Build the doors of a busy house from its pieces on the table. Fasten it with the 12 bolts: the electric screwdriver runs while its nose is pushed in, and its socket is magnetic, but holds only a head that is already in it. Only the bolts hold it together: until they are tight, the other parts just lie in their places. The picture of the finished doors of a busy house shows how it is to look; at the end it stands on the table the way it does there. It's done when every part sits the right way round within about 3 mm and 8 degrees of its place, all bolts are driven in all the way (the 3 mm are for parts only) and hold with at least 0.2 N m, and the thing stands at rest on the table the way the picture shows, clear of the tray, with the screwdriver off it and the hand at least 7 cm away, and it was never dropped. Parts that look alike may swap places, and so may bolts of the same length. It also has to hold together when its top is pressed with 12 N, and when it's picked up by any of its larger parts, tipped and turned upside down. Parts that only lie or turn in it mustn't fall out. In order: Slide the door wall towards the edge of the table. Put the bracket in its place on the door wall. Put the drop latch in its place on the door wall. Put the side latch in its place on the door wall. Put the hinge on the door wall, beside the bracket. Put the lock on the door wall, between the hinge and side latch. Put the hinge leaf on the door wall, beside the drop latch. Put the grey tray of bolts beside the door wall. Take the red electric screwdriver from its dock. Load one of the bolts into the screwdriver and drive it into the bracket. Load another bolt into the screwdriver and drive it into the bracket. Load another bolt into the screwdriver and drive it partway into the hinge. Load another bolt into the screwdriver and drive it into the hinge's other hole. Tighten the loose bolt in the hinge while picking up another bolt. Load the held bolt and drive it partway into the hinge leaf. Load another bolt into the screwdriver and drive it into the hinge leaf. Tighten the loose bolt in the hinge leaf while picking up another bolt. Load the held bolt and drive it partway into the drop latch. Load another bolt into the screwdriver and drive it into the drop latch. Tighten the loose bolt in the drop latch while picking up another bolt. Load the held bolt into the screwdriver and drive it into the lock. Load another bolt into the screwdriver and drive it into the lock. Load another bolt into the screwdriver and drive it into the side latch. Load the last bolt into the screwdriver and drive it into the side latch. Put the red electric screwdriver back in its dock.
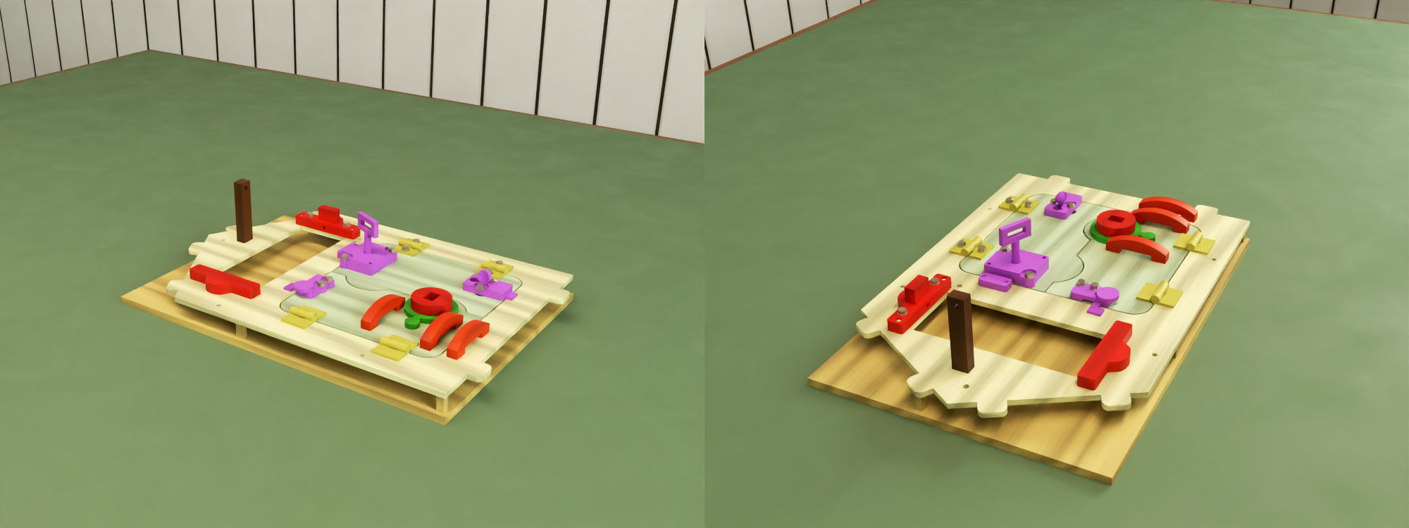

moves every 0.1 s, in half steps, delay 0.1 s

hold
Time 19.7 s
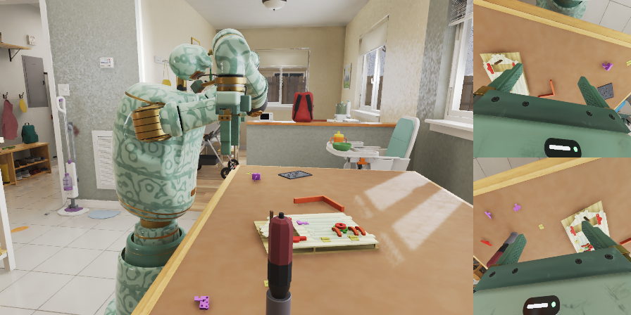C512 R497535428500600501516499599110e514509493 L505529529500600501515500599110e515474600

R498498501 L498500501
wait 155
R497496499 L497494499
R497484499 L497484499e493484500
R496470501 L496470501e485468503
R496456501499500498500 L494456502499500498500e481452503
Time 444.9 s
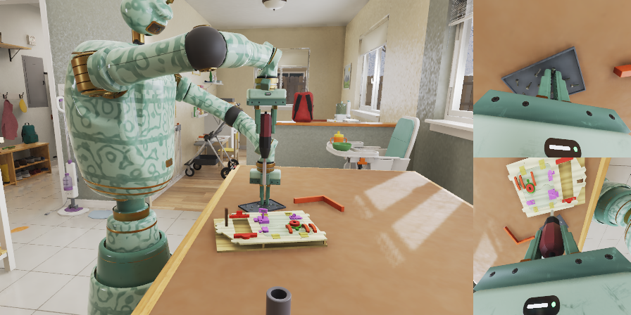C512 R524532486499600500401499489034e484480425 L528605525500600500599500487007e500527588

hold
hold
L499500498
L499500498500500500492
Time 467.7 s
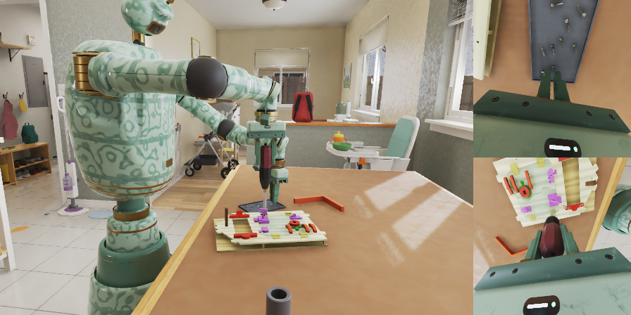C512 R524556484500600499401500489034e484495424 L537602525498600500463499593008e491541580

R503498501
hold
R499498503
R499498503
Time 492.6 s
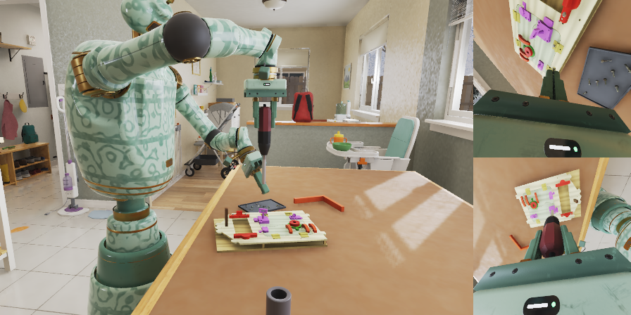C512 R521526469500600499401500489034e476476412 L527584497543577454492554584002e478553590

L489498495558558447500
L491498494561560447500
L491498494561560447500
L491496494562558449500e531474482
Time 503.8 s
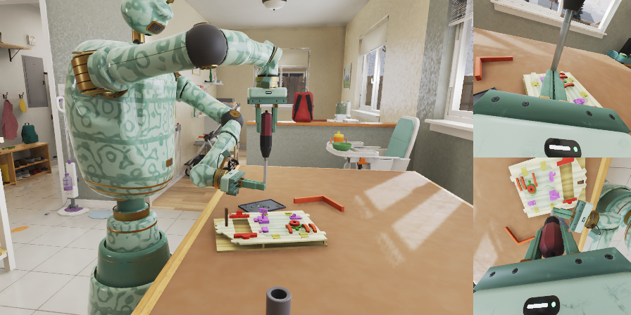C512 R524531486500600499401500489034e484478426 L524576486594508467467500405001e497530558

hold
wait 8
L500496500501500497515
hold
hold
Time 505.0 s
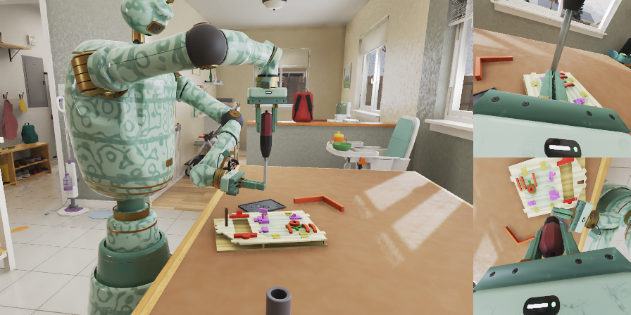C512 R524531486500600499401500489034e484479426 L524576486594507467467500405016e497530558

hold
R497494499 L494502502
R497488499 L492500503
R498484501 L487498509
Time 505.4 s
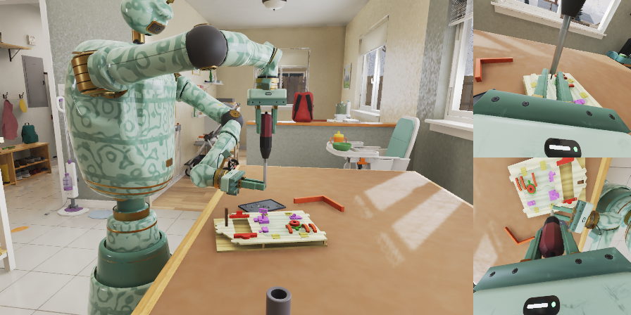C512 R524532486500600499401500489034e484479426 L524575486594507467467500405016e497530558

R499484503 L480498521
R500500507 L476500536496498505500
R501528512 L478504551492498513500
R499554513 L484508552483496528500
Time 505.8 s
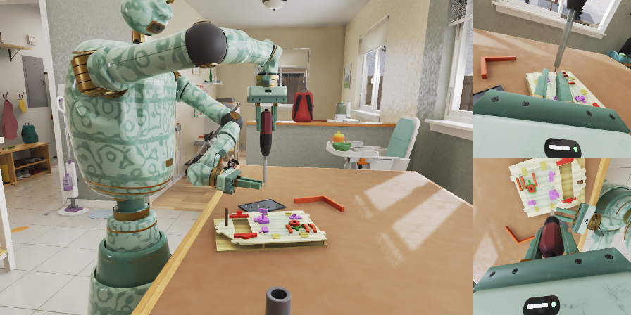C512 R524531487500600499401500489034e484478426 L521575490594508468468499405016e497532562

R499570510501500502500 L490510543473490547500e513486556
R499570506 L494512531465484559500
R498564501 L492514524461478567500
R497550499 L493516522461472572490e506488549
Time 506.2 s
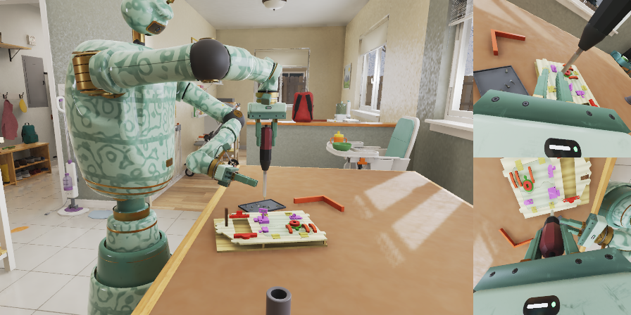C512 R525544489499600499401499489034e485487428 L518578499590531470478474406016e499530574

R497534499 L492514520466466571500
R497518499 L490514521469460569495e502492535
L487514521472456567500
L487512521477452566500
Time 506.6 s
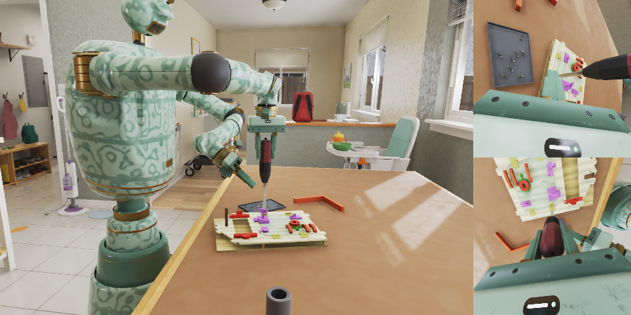C512 R525553489499600500401499489034e486493428 L516581503572566478520450416000e500528583

L487510521481448566500
L487510523486442562500
L483508521492440560500e508484497
L483508521498440559500
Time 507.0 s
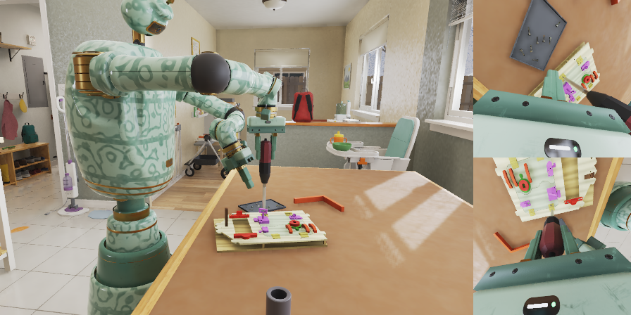C512 R524553489499600499401499489034e486493428 L514583508541590488570460440000e500528587

L485510524502442554500
L485524527506452544500
L488542529506466530500
L492554524504482517500
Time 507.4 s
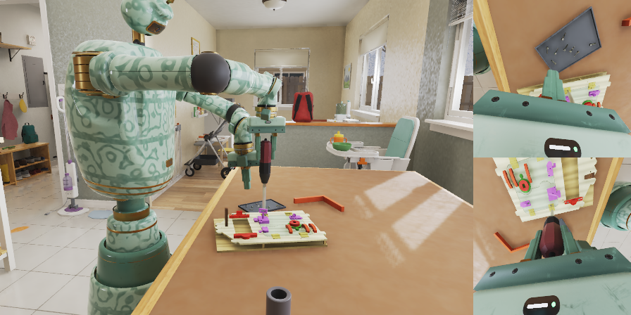C512 R524553489499600499401499489034e486492428 L511586513507600499597493475000e501525586

L494560516502492506500
L496552508
L497540502
L498524501
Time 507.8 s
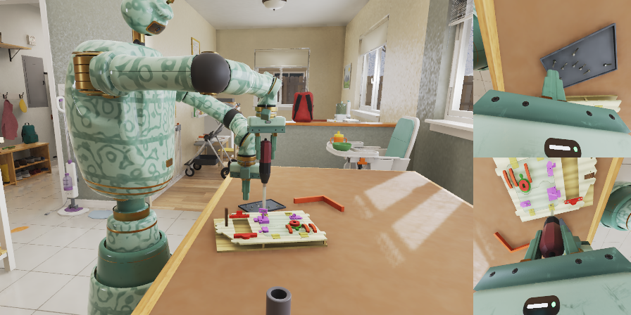C512 R524553489499600499401499489034e486493428 L510598516499600501599501484000e498531587

hold
hold
hold
hold
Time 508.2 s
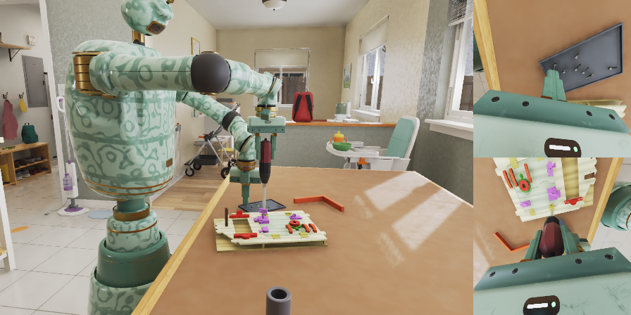C512 R524553489499600499401499489034e486492428 L510601516500600501599500483000e497533586

L499500498
hold
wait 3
R499500498
R499502498
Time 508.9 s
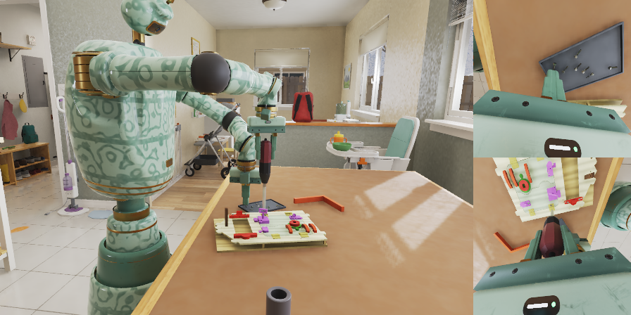C512 R524553489499600499401499489034e486492428 L510601516500600501599500483000e497533586

R499504498
R498506501
R498508501
R498496501
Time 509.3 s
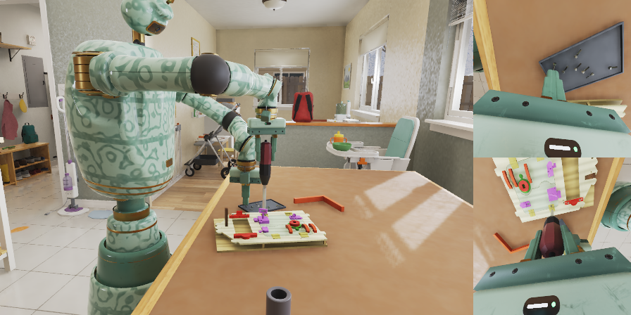C512 R525554488499600499401499489034e485493427 L510601516500600501599500483000e497533586

hold
hold
hold
hold
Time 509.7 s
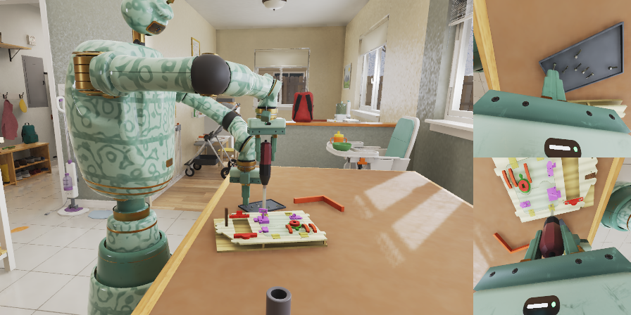C512 R525554489499600500401499489034e486493428 L510601516500600501599500483000e497533586

hold
hold
hold
hold
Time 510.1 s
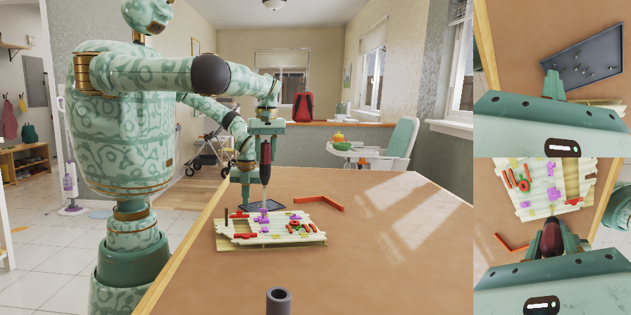C512 R525554489499600500401499489034e486493428 L510601516500600501599500483000e497533586

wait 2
R500496500
R503498501
R501500502
hold
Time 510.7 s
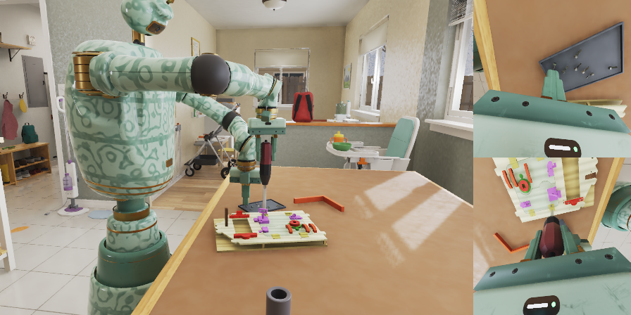C512 R525554489499600500401499489034e486493428 L510601516500600501599500483000e497533586

R497500502
R497500502
R496500501
hold
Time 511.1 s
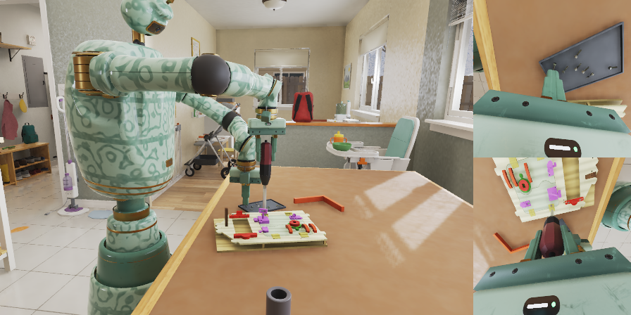C512 R525555489499600499401499489034e486494428 L510601516500600501599500483000e497533586

R496496498
hold
R499498498
R501500497
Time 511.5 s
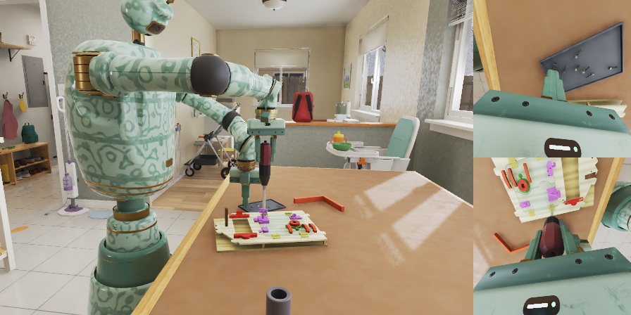C512 R524555489499600500401499489034e485494427 L510601516500600501599500483000e497533586

R501500497
R502500499
hold
R501498502
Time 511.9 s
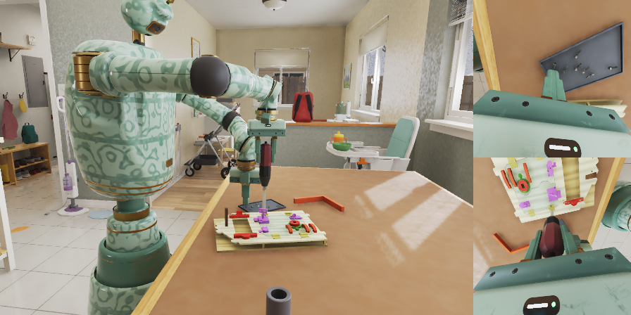C512 R525555488499600500401499489034e485494427 L510601516500600501599500483000e497533586

R498498501
R498500501
R497500499
hold
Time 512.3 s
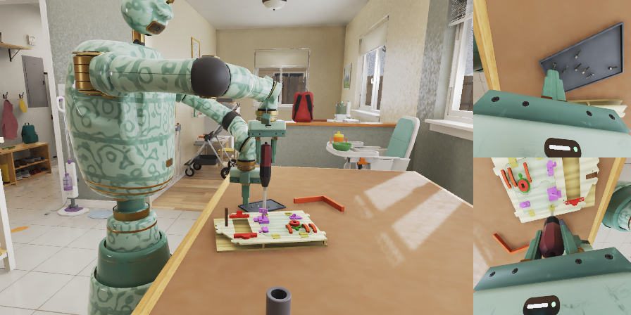C512 R525556489499600500401499489034e486495428 L510601516500600501599500483000e497533586

hold
hold
hold
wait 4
R498500501
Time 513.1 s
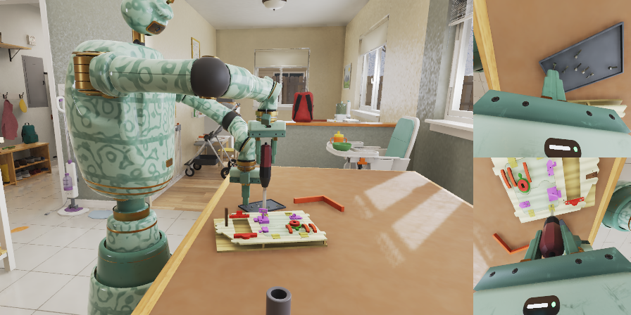C512 R525556489499600500401499489034e485495428 L510601516500600501599500483000e497533586

R498504501
R497508499
hold
R499506498
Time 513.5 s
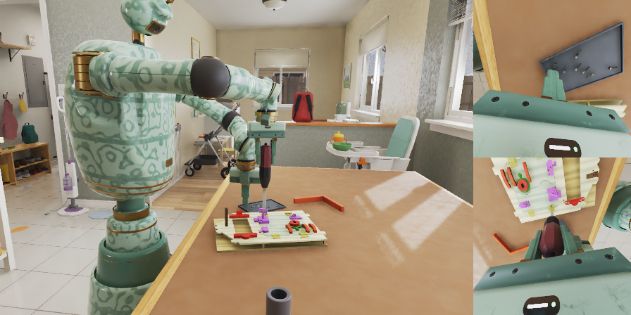C512 R525557489499600500401499489034e485495428 L510601516500600501599500483000e497533586

R500506500498500501500
hold
R497508499
hold
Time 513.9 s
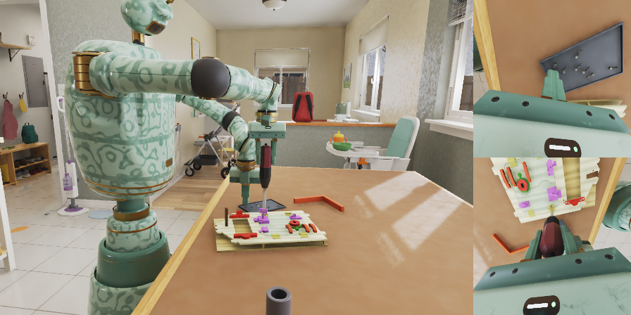C512 R525557489499600500401499489034e486495428 L510601516500600501599500483000e497533586

hold
R499506498
R499508498
hold
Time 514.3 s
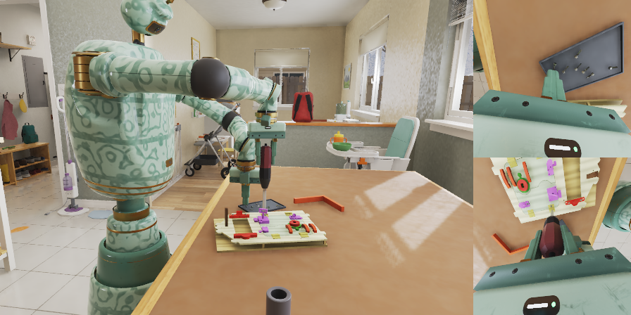C512 R525557489499600500401499489034e486495428 L510601516500600501599500483000e497533586

hold
hold
hold
hold
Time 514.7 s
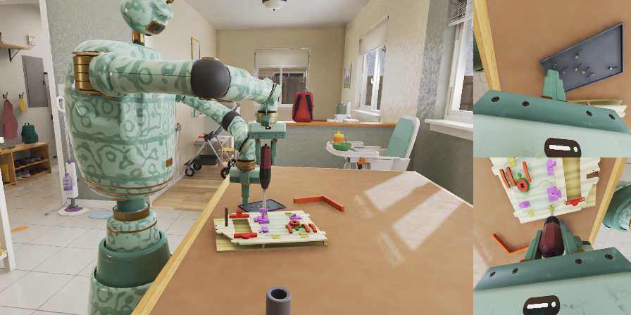C512 R525557489499600500401499489034e486496428 L510601516500600501599500483000e497533586

hold
R499508498
hold
hold
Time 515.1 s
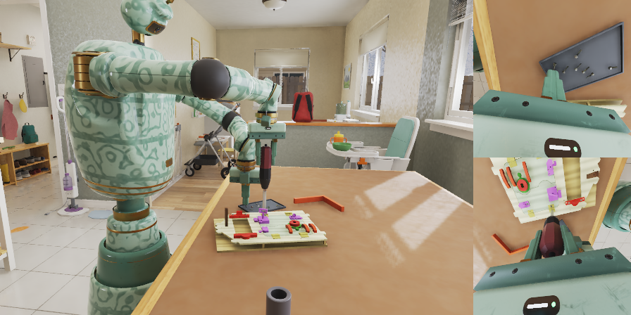C512 R525558489499600500401499489034e486496428 L510601516500600501599500483000e497533586

R497508499
hold
hold
hold
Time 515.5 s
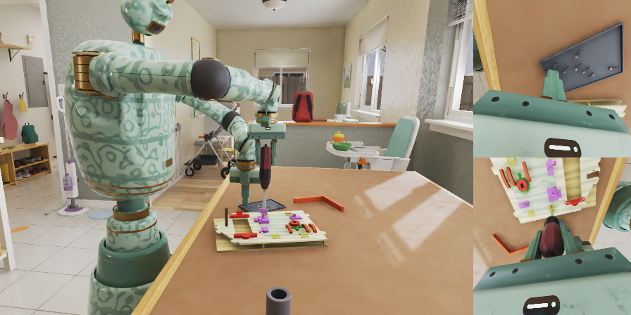C512 R525558489499600500401499489034e486496428 L510601516500600501599500483000e497533586

R499508498
hold
hold
R497508499
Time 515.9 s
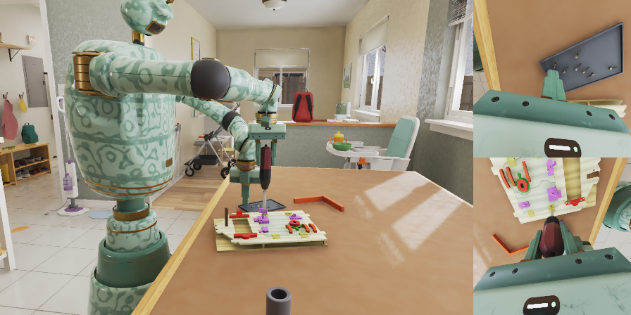C512 R525558489499600500401499489034e486496428 L510601516500600501599500483000e497533586

hold
hold
R499508498
hold
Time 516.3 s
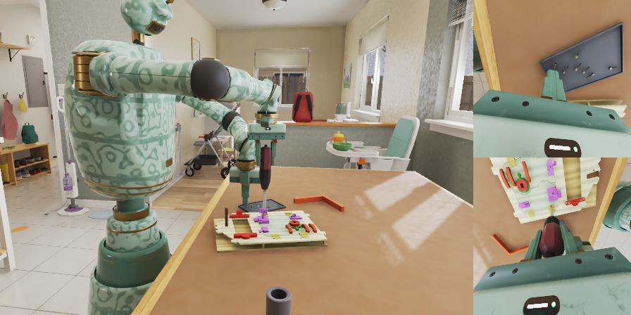C512 R525558489499600500401499489034e486496428 L510601516500600501599500483000e497533586

hold
R497508499
hold
hold
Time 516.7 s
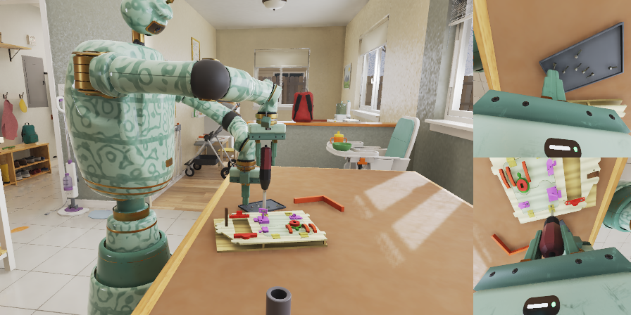C512 R525558489499600500401499489034e486496428 L510601516500600501599500483000e497533586

R499508498
hold
hold
R497508499
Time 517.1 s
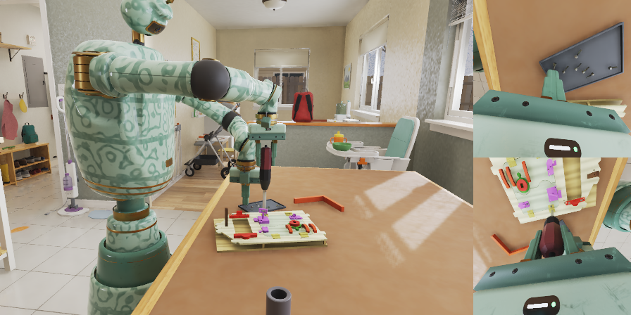C512 R525558489499600500401499489034e486496428 L510601516500600501599500483000e497533586

hold
hold
R499510498
hold
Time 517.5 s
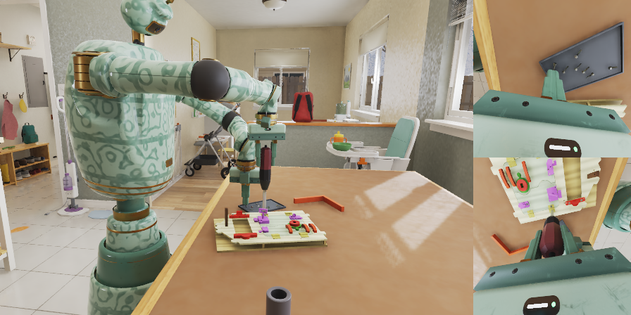C512 R525558489499600500401499489034e486496428 L510601516500600501599500483000e497533586

hold
hold
hold
hold
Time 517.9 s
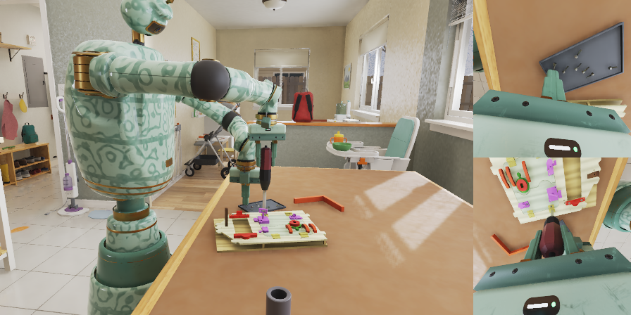C512 R525559489499600500401499489034e486496428 L510601516500600501599500483000e497533586

hold
hold
hold
hold
